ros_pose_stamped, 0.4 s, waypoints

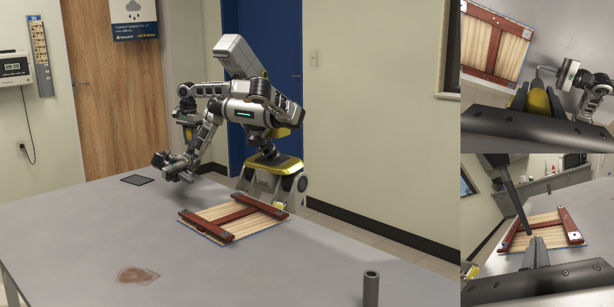R 439 -12 873, 0 97 -24, 100 -1 -4, 2. L 430 0 1037, 1 0 -100, 0 -100 0, 34. Base. Camera 1623 1410 1529, -68 -68 -29, -69 72 -5
right_pose: {position: {x: 0.4389, y: -0.0125, z: 0.8729}, orientation: {x: -0.566, y: -0.547, z: -0.428, w: 0.444}}
right_gripper: {position: 0.0016}
left_pose: {position: {x: 0.4304, y: -0.0002, z: 1.0366}, orientation: {x: -1.000, y: -0.001, z: -0.003, w: 0.002}}
left_gripper: {position: 0.0341}
base: {forward: 0.0000, left: 0.0000, turn_left: 0.000}

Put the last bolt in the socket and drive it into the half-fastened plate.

right_pose: {position: {x: 0.4391, y: -0.0097, z: 0.8735}, orientation: {x: -0.557, y: -0.553, z: -0.438, w: 0.438}}
right_gripper: {position: 0.0000}
left_pose: {position: {x: 0.4302, y: 0.0002, z: 1.0375}, orientation: {x: -1.000, y: 0.000, z: -0.003, w: 0.002}}
left_gripper: {position: 0.0000}
